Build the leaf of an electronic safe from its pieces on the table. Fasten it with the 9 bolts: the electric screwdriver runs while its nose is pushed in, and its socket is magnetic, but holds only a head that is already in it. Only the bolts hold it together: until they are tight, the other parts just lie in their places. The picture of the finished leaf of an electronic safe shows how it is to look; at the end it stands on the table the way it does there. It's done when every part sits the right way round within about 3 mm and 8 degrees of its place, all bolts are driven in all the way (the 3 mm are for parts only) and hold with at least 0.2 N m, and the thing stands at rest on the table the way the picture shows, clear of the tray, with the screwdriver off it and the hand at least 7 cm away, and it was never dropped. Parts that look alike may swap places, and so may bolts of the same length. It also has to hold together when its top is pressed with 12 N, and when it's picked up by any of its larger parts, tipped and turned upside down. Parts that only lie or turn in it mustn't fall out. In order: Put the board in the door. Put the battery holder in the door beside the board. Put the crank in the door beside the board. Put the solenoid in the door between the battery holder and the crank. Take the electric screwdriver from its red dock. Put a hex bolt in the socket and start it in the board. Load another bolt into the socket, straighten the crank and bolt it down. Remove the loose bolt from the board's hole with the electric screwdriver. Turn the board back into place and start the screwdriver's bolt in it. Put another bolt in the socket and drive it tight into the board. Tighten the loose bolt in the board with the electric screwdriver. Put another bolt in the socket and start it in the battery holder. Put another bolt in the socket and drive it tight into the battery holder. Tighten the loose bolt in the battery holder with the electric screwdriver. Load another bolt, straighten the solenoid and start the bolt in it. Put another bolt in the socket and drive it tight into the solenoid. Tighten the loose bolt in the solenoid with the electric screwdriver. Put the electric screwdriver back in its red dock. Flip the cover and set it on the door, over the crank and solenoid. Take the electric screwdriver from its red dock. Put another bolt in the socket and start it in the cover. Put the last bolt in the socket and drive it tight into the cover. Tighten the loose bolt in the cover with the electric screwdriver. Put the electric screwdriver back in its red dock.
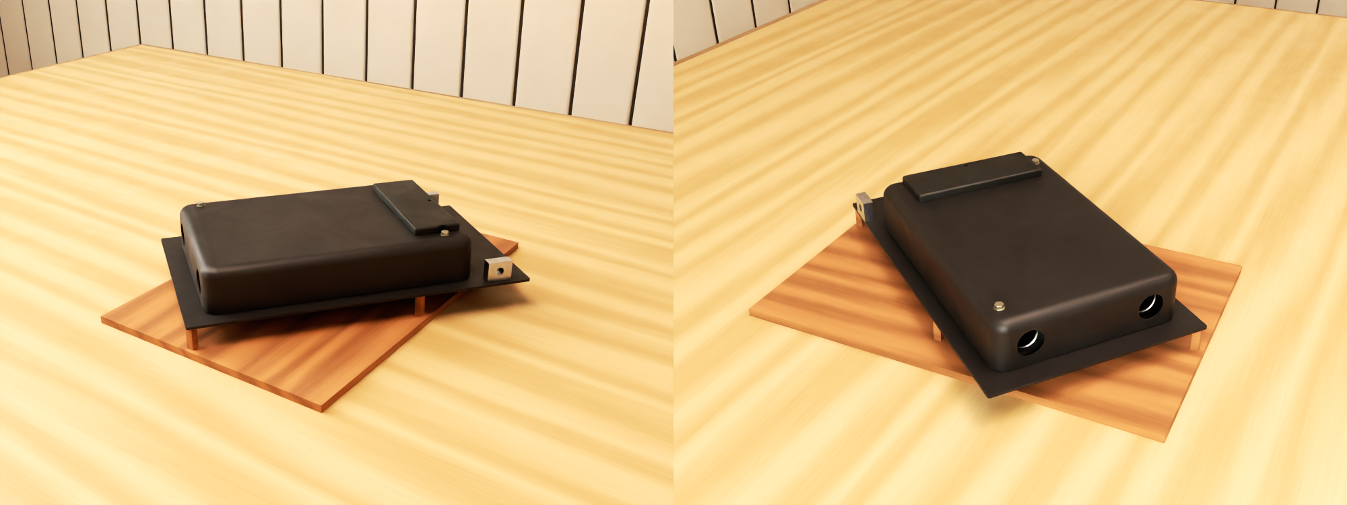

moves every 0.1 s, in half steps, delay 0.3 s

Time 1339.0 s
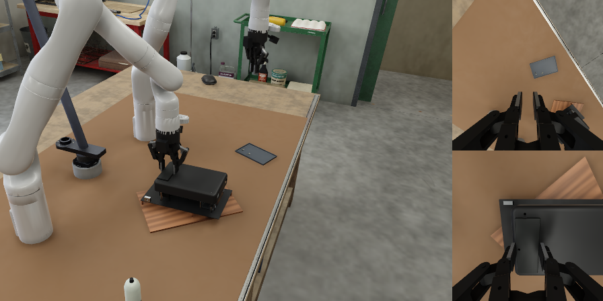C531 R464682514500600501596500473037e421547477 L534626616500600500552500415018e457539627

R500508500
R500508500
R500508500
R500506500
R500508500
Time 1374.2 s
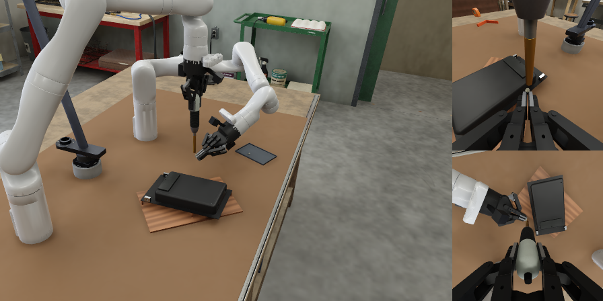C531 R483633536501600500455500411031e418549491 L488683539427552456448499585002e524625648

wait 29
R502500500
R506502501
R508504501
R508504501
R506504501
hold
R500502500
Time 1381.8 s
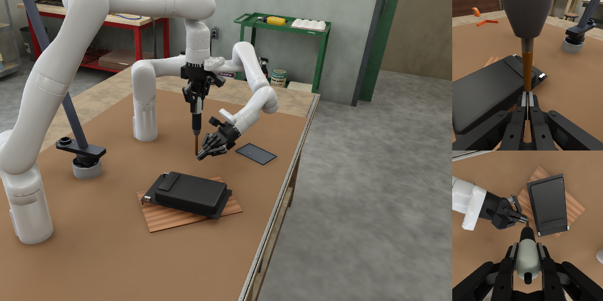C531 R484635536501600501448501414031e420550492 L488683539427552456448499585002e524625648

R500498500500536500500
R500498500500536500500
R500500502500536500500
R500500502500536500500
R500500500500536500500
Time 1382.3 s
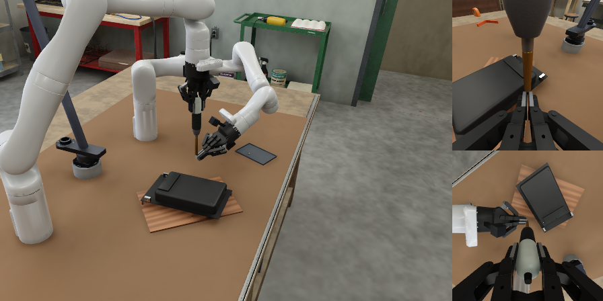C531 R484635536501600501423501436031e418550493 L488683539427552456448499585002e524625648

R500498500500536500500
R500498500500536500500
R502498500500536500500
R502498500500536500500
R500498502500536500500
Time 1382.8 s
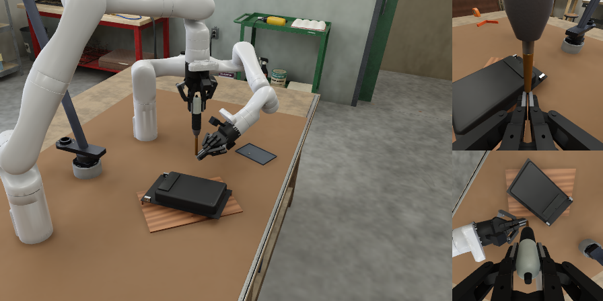C531 R484635537501600500407501465031e417550495 L488683539427552456448499585002e524625648

R500500502500536500500
R500500500500530500500
R500500500500516500500
hold
hold
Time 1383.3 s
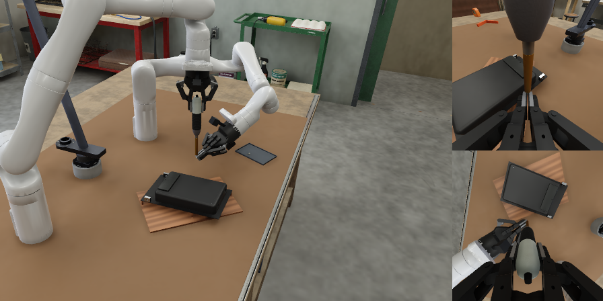C531 R484636537501600500400501497031e416550497 L488683539427552456448499585002e524625648

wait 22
L500500500500500500514
L500500500500500500505
hold
hold
hold
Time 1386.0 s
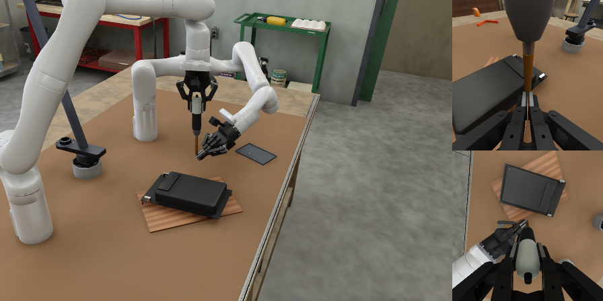C531 R484636537501600500400501501031e416550498 L488683539427552456448499585002e524625648

hold
hold
hold
hold
hold
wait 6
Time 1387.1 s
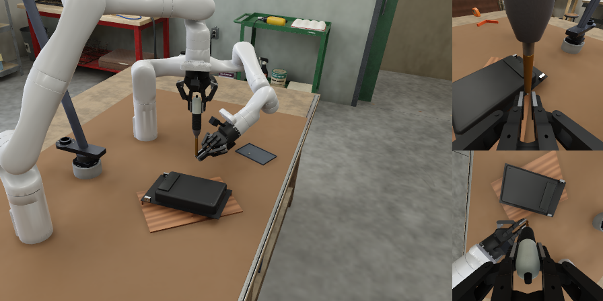C531 R484636537501600500400501501031e416550498 L488683539427552456448499585011e524625648

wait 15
R500496500 L502500500
L506498503
R500492498 L513490510
R500490498 L524482515502498500503
R506488489 L535480523510494501503
R509492477 L542482532522488505503
R516498456 L545488540539478511497
R518504440 L546496546555468513500
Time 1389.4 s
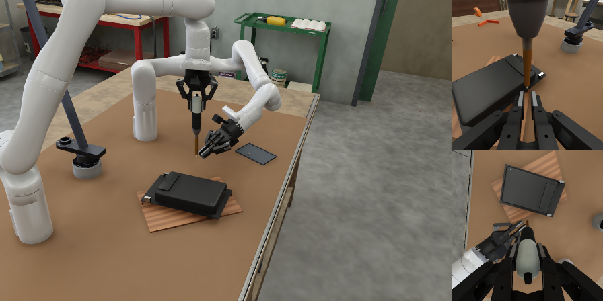C531 R484634537501600500400501501031e416550497 L492680541428553455447498585011e524623649

R523508430 L540504546561462514500e478406481
R523508430 L537508543561458512500e472394468
R523508432 L535512543559458512500
R521508432 L535510541557456510500
R521508434 L535512541557454510500
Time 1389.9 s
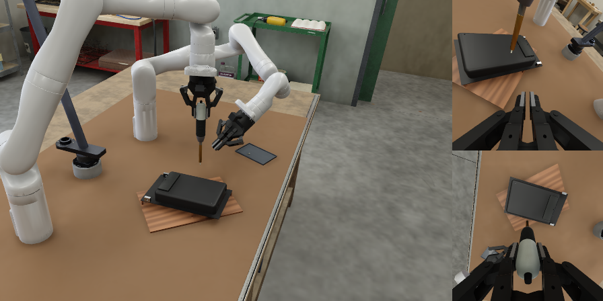C531 R489635523500600500400500501031e417549492 L503679553432563461430461559006e520607649

R519508434 L533510539556454507500
R521508434500500502500 L533512541554452507500
R521510436 L535512543554450505500
R520512440 L533512541552450503500
R518512444 L533510539548450502500
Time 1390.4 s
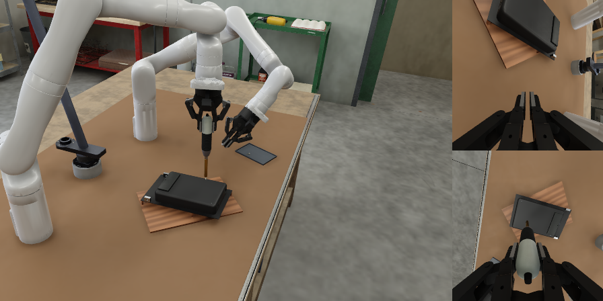C531 R494638506500600500400500501031e419548486 L511682564440574470422437500006e514588641

R515512451 L531508538546448500500
R511514463 L531510538547448498500
R507514477 L529508536545448498500
R506510487 L531510538541448497500
R503508492 L533508541539446495500
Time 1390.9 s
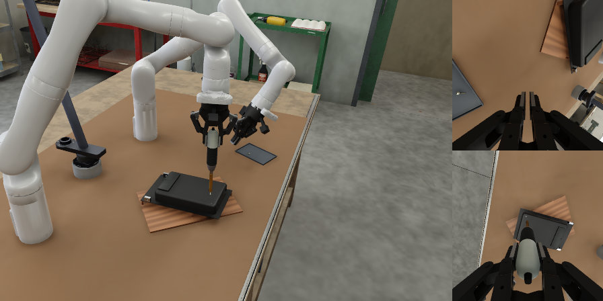C531 R499641491499600500400499501031e423549480 L520685574449583479440448439006e509577633

R500508498 L531510538539446495500e479470449
R500506500 L529512536539446493500
R500504500 L531512536537446493500
L526518532531452492500
R500500500 L521528523523464493500
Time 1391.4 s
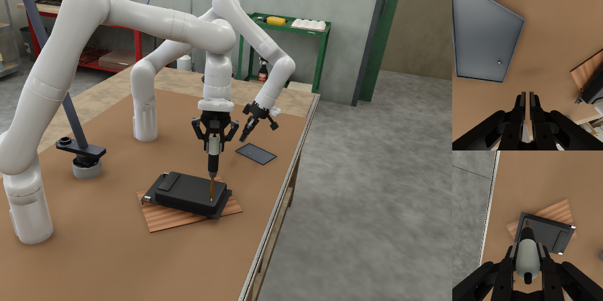C531 R500645488500600500400500501031e424549479 L528687584459590489479478405006e504570623

L510538513515478496500
L505546507
L500544500
L502538500
L500528500
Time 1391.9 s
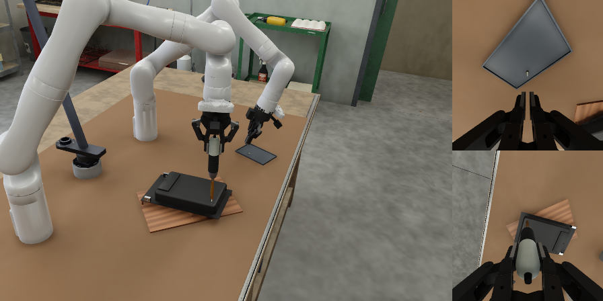C531 R500645489500600500400500501031e424549479 L533694591465594496512500401006e503569615

L500520500
hold
L500504500
hold
hold
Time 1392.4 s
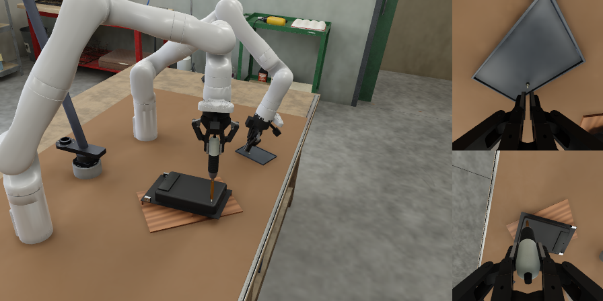C531 R500645489500600500400500501031e424549479 L533702591466594496512500401006e507573614

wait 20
R500500500
R498502500
R498504500
R500506500
R500504500
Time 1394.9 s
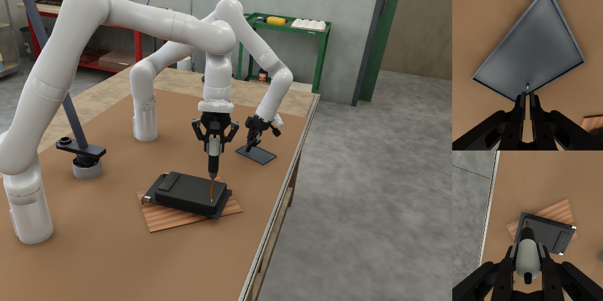C531 R500645489500600500400500501031e424549479 L533702591466594496512500401006e507574614

R500504500
R500502500
R500502500
R500504500
R500498500
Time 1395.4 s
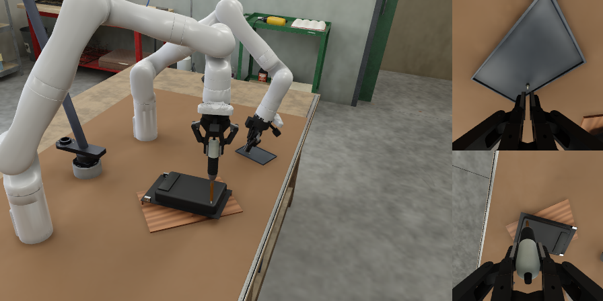C531 R500647489500600500400500501031e425550479 L533702591466594496512500401006e507574614

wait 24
R500496500
R500494500
hold
hold
R502498500
R502500500
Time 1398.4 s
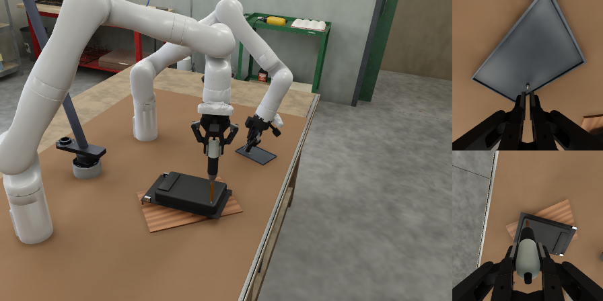C531 R500647489500600500400500501031e424550479 L533702591466594496512500401006e507574614

R500502500
R500504500
R500502500
R500504500
hold
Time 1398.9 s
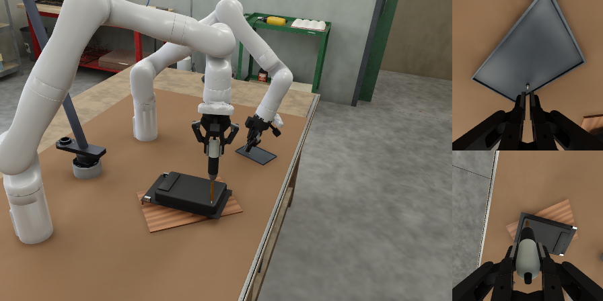C531 R500647489500600500400500501031e425550479 L533702591466594496512500401006e507574614

R500498500
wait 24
R500496500
R500494500
hold
hold
hold
R500502500
hold
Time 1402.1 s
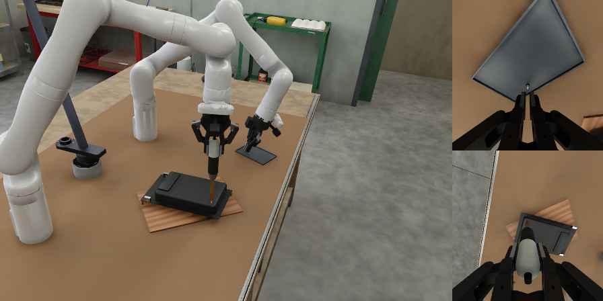C531 R500647489500600500400500501031e425550479 L533702591466594496512500401006e507574614

R500504500
R500504500
hold
R500498500
hold
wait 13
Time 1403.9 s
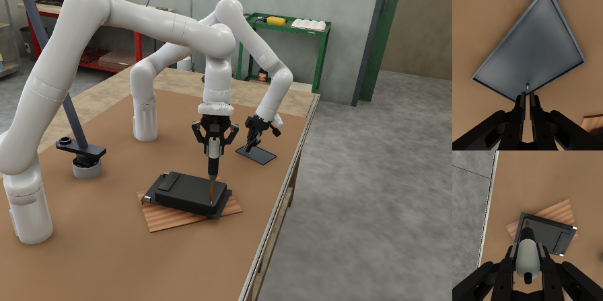C531 R500647489500600500400500501031e425550479 L533702591466594496512500401006e507574614

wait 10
R500496500
R500494500
R500494500
hold
hold
R500502500
R500504502
R500504502
R498502500
R500498500
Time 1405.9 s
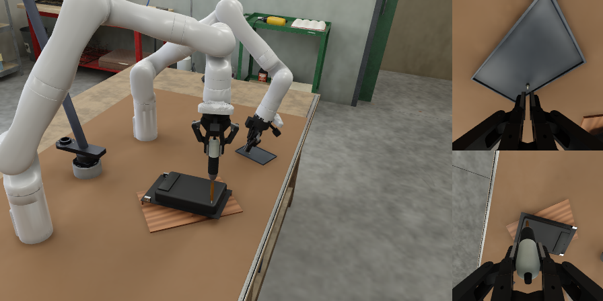C531 R500647489500600500400500501031e425550479 L533702591466594496512500401006e507574614

hold
hold
hold
hold
hold
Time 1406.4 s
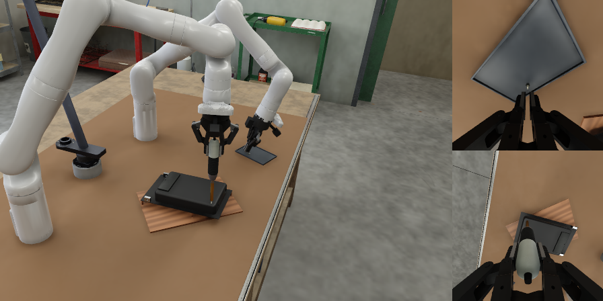C531 R500647489500600500400500501031e425550480 L533702591466594496512500401006e507574614

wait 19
R498494500
R498492500
hold
R502498500
R502502500
hold
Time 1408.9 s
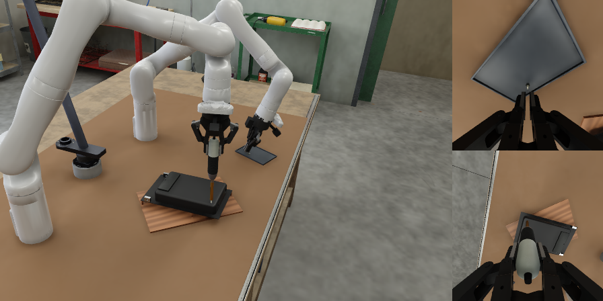C531 R500646489500600500400500501031e424549479 L533702591466594496512500401006e507574614

R500502500
R500502500
R500504500
R498504500
R498504498
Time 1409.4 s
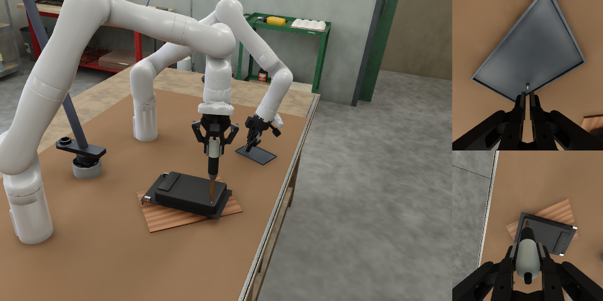C531 R500647489500600500400500501031e425550480 L533702591466594496512500401006e507574614

R500502498
R500500500
R500502500
R500504500
R500502500
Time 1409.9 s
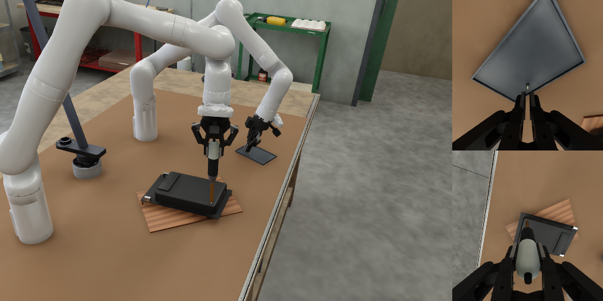C531 R500648489500600500400500501031e425550479 L533702591466594496512500401006e507574614

R500502500
R500504500
R500498500
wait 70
R500502500
R500504500
R500506500
R500508500
hold
R498508500
R498508500
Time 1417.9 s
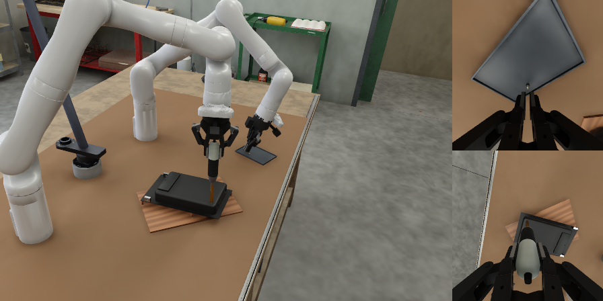C531 R500649489499600500400499501031e425550480 L533702591466594496512500401006e507574614

hold
R500508500
R500510500
hold
hold
R500510500
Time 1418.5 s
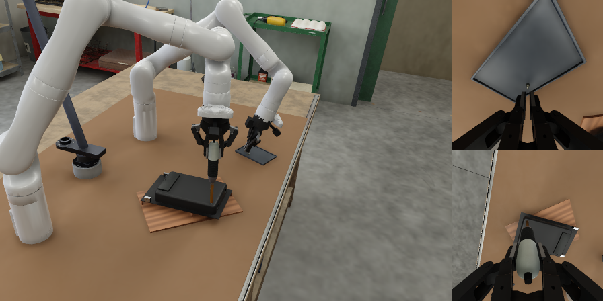C531 R500649489500600500400500501031e425550480 L533702591466594496512500401006e507574614

hold
hold
R500510500
hold
hold
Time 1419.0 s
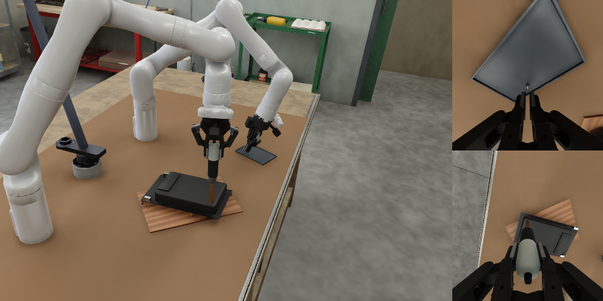C531 R500649489500600500400500501031e425550480 L533702591466594496512500401006e507574614

hold
hold
R498506500
R498504500
R498502500
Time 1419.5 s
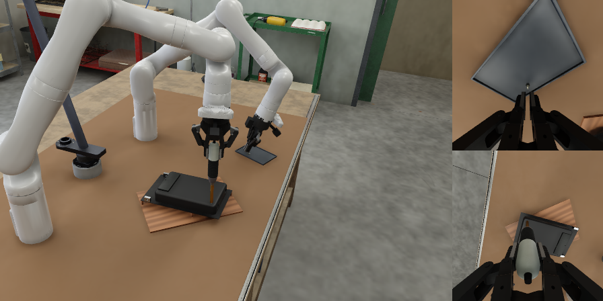C531 R500649489499600500400499500031e425550480 L533702591466594496512500401006e507574614

R500502500
hold
hold
hold
hold
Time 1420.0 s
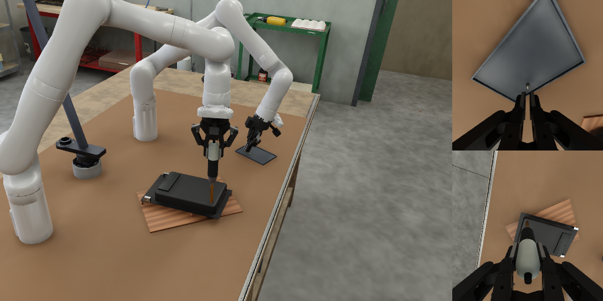C531 R500649489500600500400500501031e425550480 L533702591466594496512500401006e507574614

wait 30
L498504500500502500500
L498510500500506500500
L498514500
L498512500
L500508500
L500506500
L500504500
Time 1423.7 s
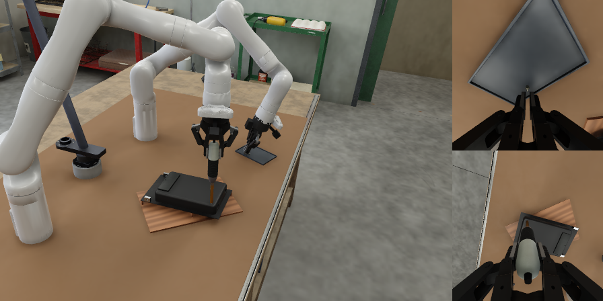C531 R500649489500600500400500501031e425550480 L533704590466594497509500400006e508575614

L500504500
L500504500
L500506502
R500498500 L500500500
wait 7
L500500500500500500494
hold
hold
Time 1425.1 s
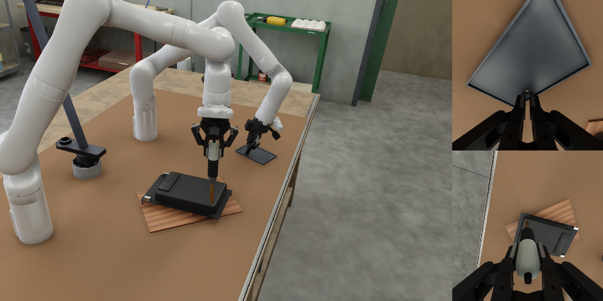C531 R500649489500600500400500501031e425550480 L533705590466594497509500400006e508575614

hold
hold
hold
hold
hold
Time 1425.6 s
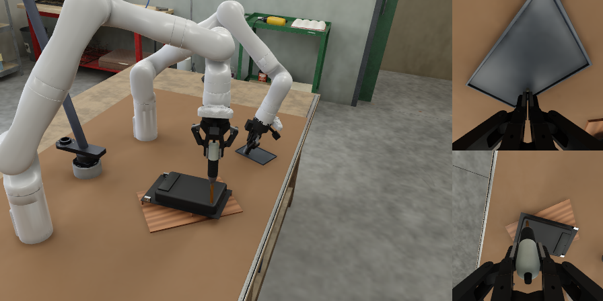C531 R500649489500600500400500501031e425550480 L533705590466594497509500400002e508575614

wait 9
R500496500 L500498502
R500494500 L500494502
R497486504 L500482500
R497474508 L500468498
R491462523 L499454496498504500500
R487464541 L495446491494512501500
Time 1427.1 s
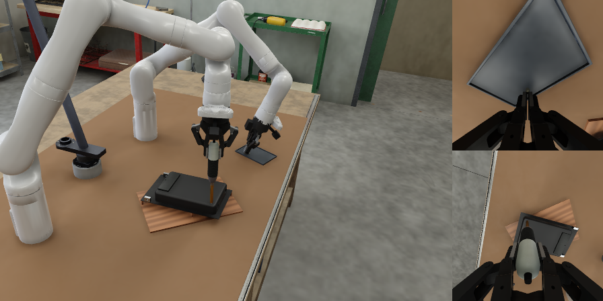C531 R500649489500600500400500501031e425550480 L533704591466594497509500400002e508575614

R479462564 L486448482483526506500
R473460579 L479454473473542508500
R469466585 L472468468469552508500
R469470579 L472480464465554507500
R474474573 L471488464463554507500
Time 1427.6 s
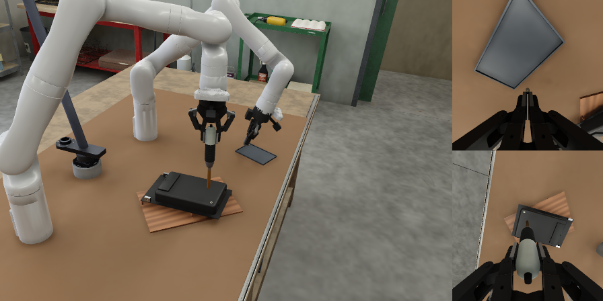C531 R496640499500600500400500501031e422548482 L531692588464593494496492400002e503569616

R474472571 L472488466461554507500
R472474573 L472486464459552505500
R473478569 L472486464457552504500
R477482566 L471488464455550502500
R480488560 L471486464455550502500
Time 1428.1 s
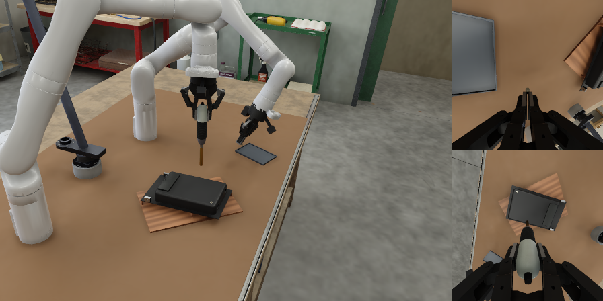C531 R489632519500600500400500501031e417548489 L524687579454587485451461422002e505572623

R484494548 L469486462454550500500
R487500535502500498500 L471486462452550498500
R493506519 L469486464450548497500e521540537
R497508510 L469486462448548497500
R499508504 L469486462446546495500
